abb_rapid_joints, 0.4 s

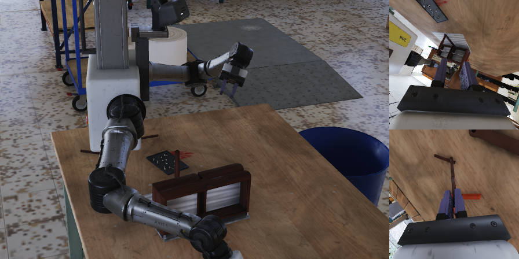R joints 98 104 -97 68 84 -58 -105, 297 -885 117, 40 -36 -84, -83 24 -50, 7. L joints 66 34 -45 109 119 -92 -23, 426 84 230, -39 -65 -65, 92 -28 -28, 30. Torso joints 176. Base. Camera 35 -2001 1174, 11 88 -46, 99 -12 2
T_ROB_R: MoveAbsJ [97.8,103.9,-96.6,67.8,84.1,-57.7,-105.3], vmax, fine, tool0;
T_ROB_R: g_MoveTo 7.2;
T_ROB_L: MoveAbsJ [66.1,34.1,-45.2,108.8,118.5,-91.7,-22.9], vmax, fine, tool0;
T_ROB_L: g_MoveTo 30.0;
Set_torso [175.8];
Set_base [0.0,0.0,0.0];

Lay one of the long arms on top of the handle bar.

T_ROB_R: MoveAbsJ [96.8,103.6,-95.2,71.2,80.9,-58.9,-99.5], vmax, fine, tool0;
T_ROB_R: g_MoveTo 0.0;
